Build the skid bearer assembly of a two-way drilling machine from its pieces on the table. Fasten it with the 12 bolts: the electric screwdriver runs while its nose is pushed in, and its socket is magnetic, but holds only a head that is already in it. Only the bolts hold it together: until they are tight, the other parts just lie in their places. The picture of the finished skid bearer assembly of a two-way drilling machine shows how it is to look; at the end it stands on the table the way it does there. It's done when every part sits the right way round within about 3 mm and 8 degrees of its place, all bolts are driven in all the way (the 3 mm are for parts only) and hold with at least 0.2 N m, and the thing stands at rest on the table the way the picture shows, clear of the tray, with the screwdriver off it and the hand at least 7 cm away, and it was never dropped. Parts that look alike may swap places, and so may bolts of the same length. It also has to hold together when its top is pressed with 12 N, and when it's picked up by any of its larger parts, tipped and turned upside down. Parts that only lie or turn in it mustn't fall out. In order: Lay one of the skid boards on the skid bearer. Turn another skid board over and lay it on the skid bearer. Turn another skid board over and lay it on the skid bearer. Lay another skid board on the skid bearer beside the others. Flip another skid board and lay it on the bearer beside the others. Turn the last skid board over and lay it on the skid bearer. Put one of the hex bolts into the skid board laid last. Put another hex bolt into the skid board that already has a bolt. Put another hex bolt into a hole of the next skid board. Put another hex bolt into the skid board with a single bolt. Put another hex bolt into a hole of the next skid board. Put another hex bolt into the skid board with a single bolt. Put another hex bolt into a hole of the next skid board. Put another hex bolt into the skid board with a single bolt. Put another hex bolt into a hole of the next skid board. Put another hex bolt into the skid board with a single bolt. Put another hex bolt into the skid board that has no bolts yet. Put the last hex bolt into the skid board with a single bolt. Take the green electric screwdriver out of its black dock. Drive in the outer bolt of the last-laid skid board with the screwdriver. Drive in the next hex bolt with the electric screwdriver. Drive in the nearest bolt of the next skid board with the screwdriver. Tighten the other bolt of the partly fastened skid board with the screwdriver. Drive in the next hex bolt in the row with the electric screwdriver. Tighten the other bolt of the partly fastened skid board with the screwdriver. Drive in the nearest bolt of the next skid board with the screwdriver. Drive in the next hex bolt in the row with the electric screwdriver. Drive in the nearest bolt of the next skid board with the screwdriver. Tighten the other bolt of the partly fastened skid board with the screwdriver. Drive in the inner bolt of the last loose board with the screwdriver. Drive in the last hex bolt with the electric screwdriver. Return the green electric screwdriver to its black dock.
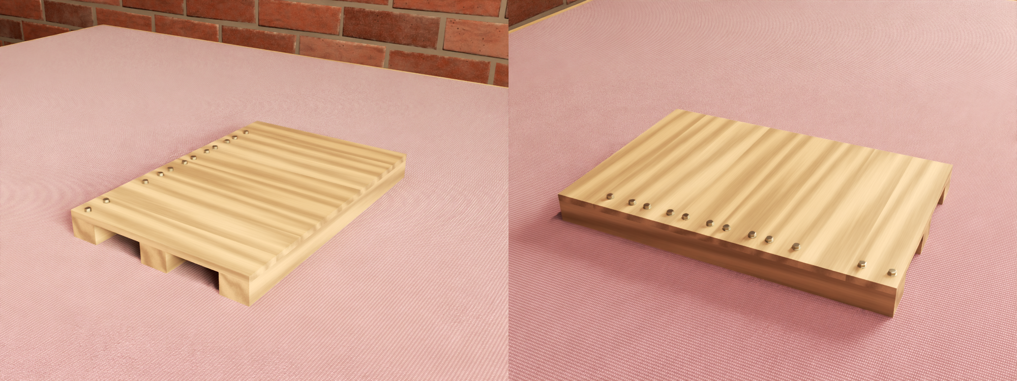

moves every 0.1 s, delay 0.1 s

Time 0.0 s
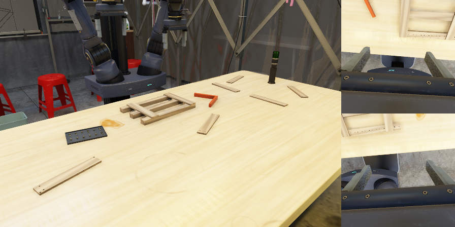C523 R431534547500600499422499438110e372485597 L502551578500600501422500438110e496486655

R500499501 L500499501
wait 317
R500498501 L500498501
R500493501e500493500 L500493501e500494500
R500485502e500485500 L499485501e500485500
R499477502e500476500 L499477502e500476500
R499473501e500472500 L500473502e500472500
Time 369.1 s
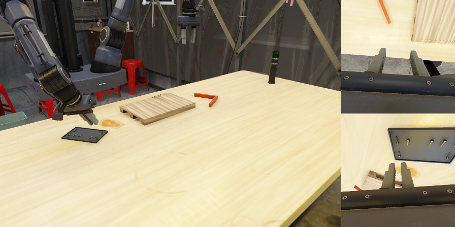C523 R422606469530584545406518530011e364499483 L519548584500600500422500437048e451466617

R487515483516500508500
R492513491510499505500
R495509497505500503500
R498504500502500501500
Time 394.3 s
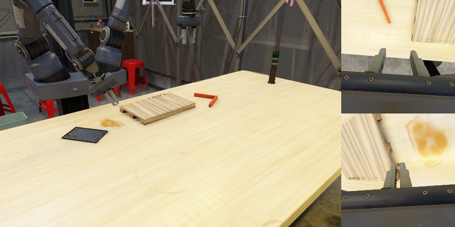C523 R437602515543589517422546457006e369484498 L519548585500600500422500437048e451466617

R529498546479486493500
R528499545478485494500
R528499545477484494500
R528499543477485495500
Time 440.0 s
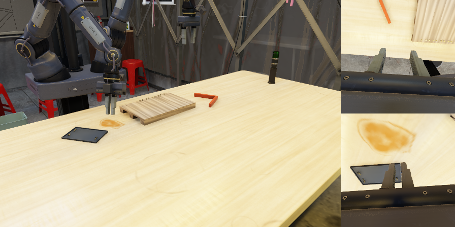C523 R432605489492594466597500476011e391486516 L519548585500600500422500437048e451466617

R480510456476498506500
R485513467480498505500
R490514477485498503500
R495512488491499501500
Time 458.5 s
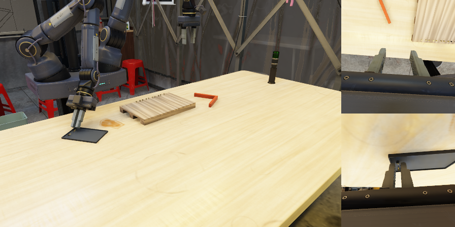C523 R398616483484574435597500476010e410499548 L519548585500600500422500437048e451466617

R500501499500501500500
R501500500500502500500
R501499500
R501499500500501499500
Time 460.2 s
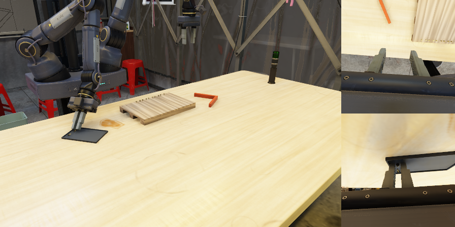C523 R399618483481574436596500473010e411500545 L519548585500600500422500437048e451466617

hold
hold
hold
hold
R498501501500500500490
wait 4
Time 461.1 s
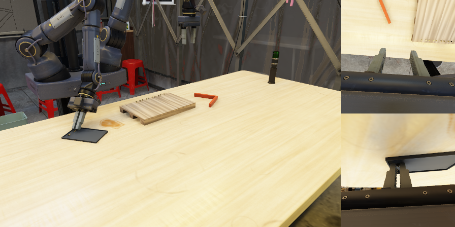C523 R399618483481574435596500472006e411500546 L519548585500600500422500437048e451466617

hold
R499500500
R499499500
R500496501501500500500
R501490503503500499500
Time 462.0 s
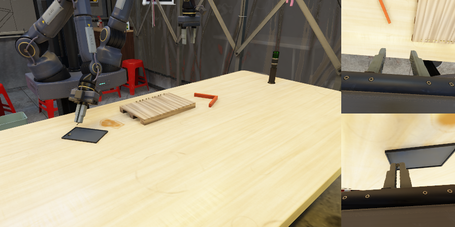C523 R402610487483582446595500470006e402489538 L519548585500600500422500437048e451466617

R528480539529505490500
R533488544531505489500
R537493547533506487500
R539497547533506486500
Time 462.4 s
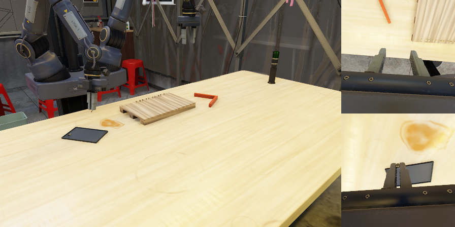C523 R414603503494599484593500463006e379478516 L519548585500600500422500437048e451466617

R540498548532506486500
R540499550532506485500
R539501548531506485500
R535505542528505486500
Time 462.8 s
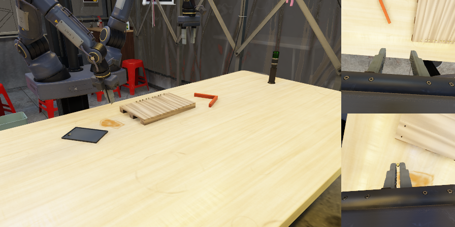C523 R431602523514595528590500456006e372486497 L519548585500600500422500437048e451466617

R528509533523504487500
R519513523517504490500
R511514515511503494500
R504511508
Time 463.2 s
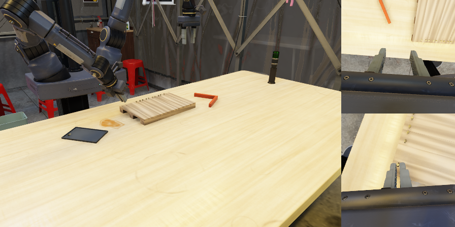C523 R442606534530580553587500451006e370505482 L519548584500600500422500437048e451466617

R500506503
R499502501500500499500
hold
hold
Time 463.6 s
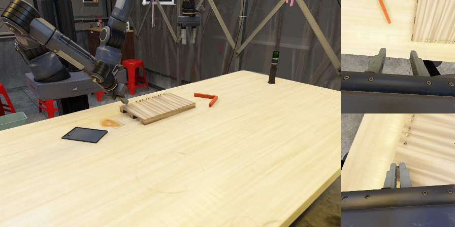C523 R442609536532578554587499450006e371511479 L519548585500600500422500437048e451466617

hold
hold
hold
hold
hold
R499500500
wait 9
R498500500
R498501500
R499502500
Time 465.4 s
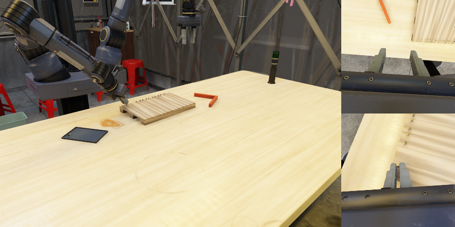C523 R442609536532578554587499450006e371511479 L519548585500600500422500437048e451466617

R499503500
R499502500
R499502500
hold
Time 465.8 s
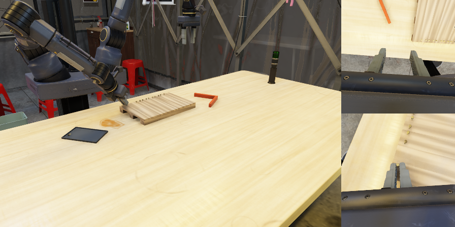C523 R442610536532578554587499450006e371512479 L519548585500600500422500437048e451466617

hold
R500501500
hold
hold
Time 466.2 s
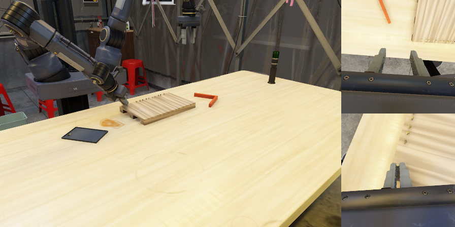C523 R442610536532577555587499450006e371512478 L519548585500600500422500437048e451466617

hold
hold
hold
hold
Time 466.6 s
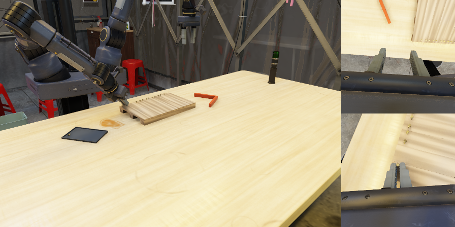C523 R443611536532578554587499450006e371512479 L519548585500600500422500437048e451466617

hold
hold
hold
hold
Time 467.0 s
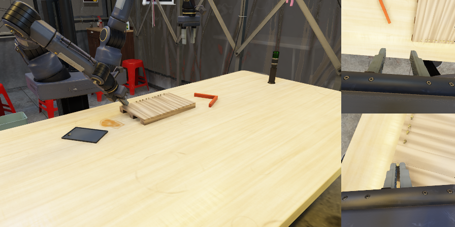C523 R443611536532578554587499450006e371512479 L519548585500600500422500437048e451466617

hold
R499501501
R499501501500500500514
R499500500500500500505
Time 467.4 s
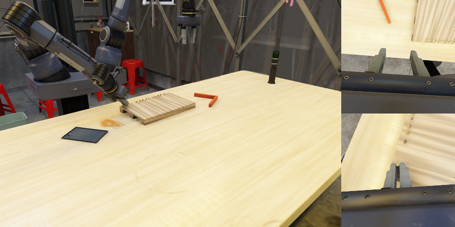C523 R442611536532578554587499450006e372512479 L519548585500600500422500437048e451466617

hold
hold
hold
hold
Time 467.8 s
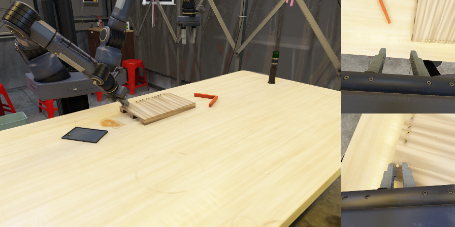C523 R443611536532578554587499450011e372512479 L519548585500600500422500437048e451466617

hold
R498498500
R498495500500501500500
R497490498499503500500
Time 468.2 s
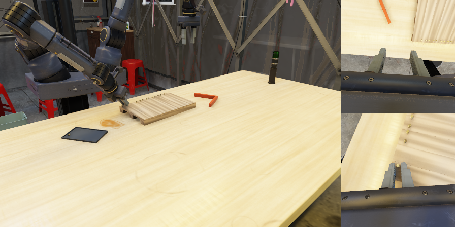C523 R442611536532578554587499450011e371512479 L519548585500600500422500437048e451466617

R496487494497507502500
R493487487494514504500
R489489482492520506500
R485493475490526509500
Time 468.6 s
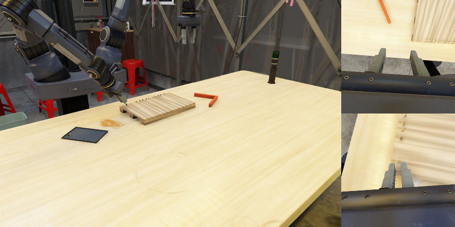C523 R440606532536582545578499438011e370504482 L519548584500600500422500437048e451466617

R483497471490529512500
R482499468490531513500
R480500467492532514500
R479500467493532515500
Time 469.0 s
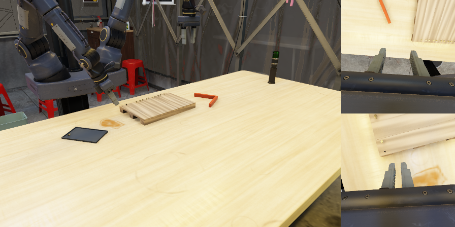C523 R433605520534592518546500411011e373485499 L519548585500600500422500437048e451466617

R477500467495532516500
R478499468497531516500
R477500469499531516500
R476500470500532517500e520503525
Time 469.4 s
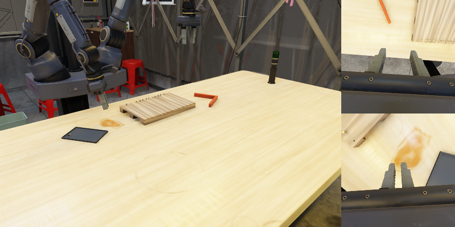C523 R425605506517598501502501400011e379478516 L519548585500600500422500437048e451466617

R475500472502532517503
R476500474504531516500
R475501474506531515500
R476500476508531514500
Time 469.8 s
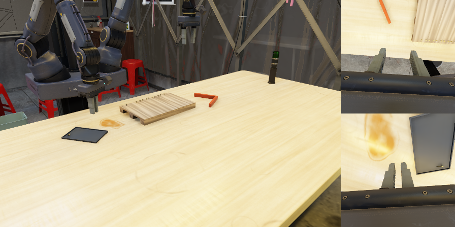C523 R415605495494600503457500410011e386480522 L519548585500600500422500437048e451466617

R477499476510532513496
R479499477511531512500
R479500476512531511500
R480499477513531509506
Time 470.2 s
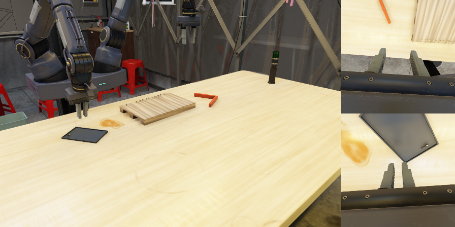C523 R406605485482595524421500438014e389486514 L519548585500600500422500437048e451466617

R481499477514531507500e494524465
R482501477515532505500
R484505478515531503500
R486509480515530502500
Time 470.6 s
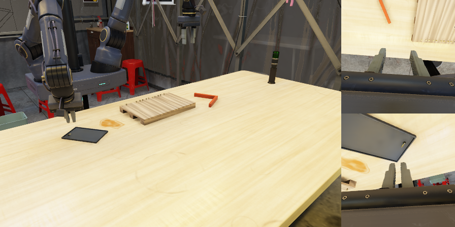C523 R398605475490586549402500479010e387496499 L519548585500600500422500437048e451466617

R489513484514527501500
R493514488511521499500
R497512493507514499500
R498509497503508499500
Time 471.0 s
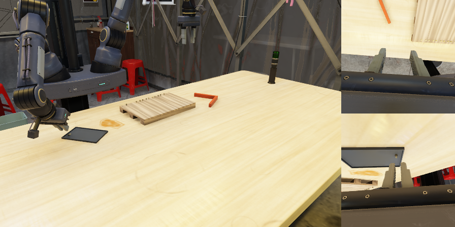C523 R394610469509576565401500514010e379508485 L519548584500600500422500437048e451466617

R499505499
R499502500500501500500
hold
hold
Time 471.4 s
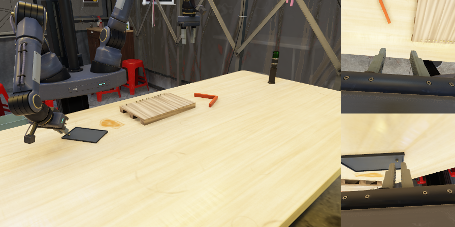C523 R394613468513574566402500519010e377511482 L519548585500600500422500437048e451466617

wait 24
R500501503500499500500
R501505508500498500500
R502507512
R503508512500498499500
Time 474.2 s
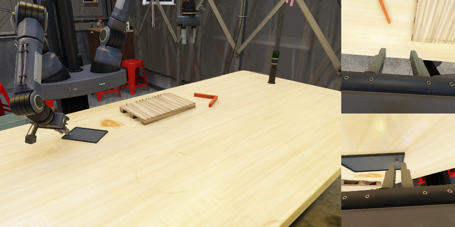C523 R395614469512574566402500518010e378511483 L519548584500600500422500437048e451466617

R503507510
R502505507
R501502503500499500500
R502501500
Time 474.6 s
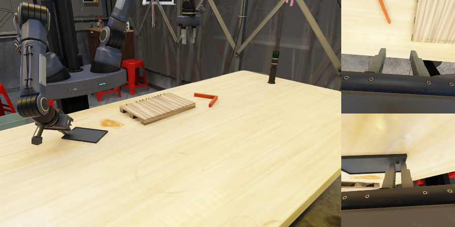C523 R396617473511574566401500516010e379512483 L519548584500600500422500437048e451466617

R502500500500499500500
R501500500500499500500
R500501500
R499501500
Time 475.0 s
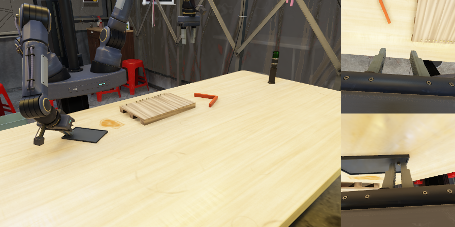C523 R397617473510574566401500515010e380513483 L519548584500600500422500437048e451466617

R498501500
R498501500
hold
hold
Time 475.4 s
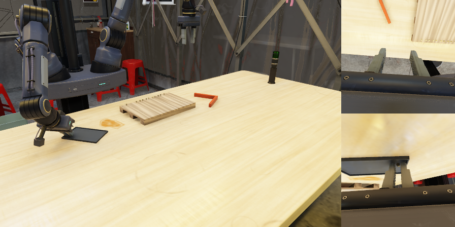C523 R396618473510574566401500514010e380513483 L519548584500600500422500437048e451466617

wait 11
R499500501500500500490
hold
hold
hold
hold
R499498500
R499496500500499500500e504498503
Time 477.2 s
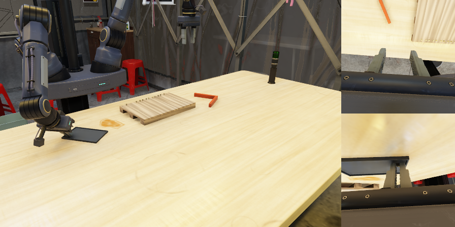C523 R396618473510574567401500514006e380513483 L519548584500600500422500437048e451466617

R500491501499498500500
R501488503497495500500
R500483506494489500500
R501480509491483500500
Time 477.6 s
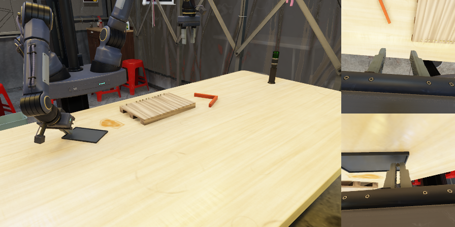C523 R397615473507575565401500511006e382511485 L519548584500600500422500437048e451466617

R504479511488476499500
R506479512486471498500
R509481515484468496500
R511484517484468495500
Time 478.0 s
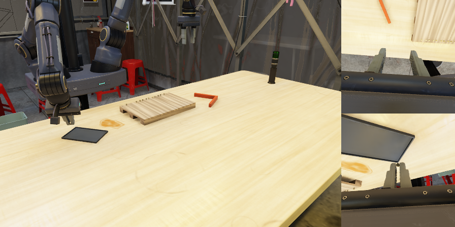C523 R398606478489585551402501478006e386498497 L519548584500600500422500437048e451466617

R513490519486469493500
R516495521487468491500e502477537
R518498522488468489500
R520499523488468487500
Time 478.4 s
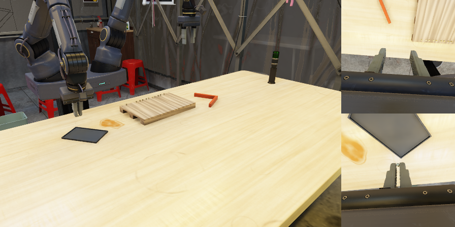C523 R404602485481595525422501437006e388486513 L519548585500600500422500437048e451466617

R519500523491469486500
R518500524492468485500
R519500524494468484500
R520500526496468484500
